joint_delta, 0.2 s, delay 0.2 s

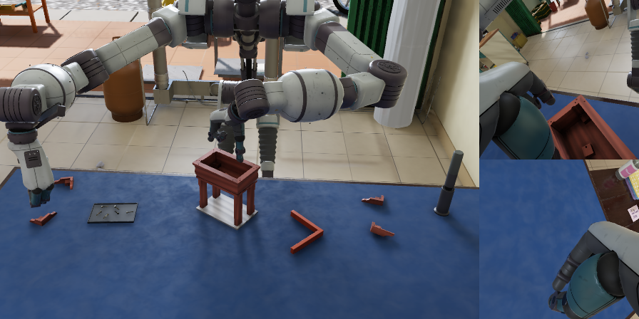R joints 105 38 -53 51 62 -92 -32, 905 -484 1032, -28 -36 -89, 76 48 -43, 0, tips 21 46 153, 25 71 155, 8 55 93. L joints 109 31 -80 97 122 -81 -70, 613 -31 1017, -5 -5 -100, 68 73 -7, 75, tips 21 5 153, 22 -126 154, 8 -55 93. Torso joints 439. Base. Camera 1868 103 1803, -83 -6 -55, -7 100 0

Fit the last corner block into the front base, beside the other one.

R500500500500500500500501t500501500i500500500m500499501 L499493492495498492510476t500483499i500518501m500501500 B500500500
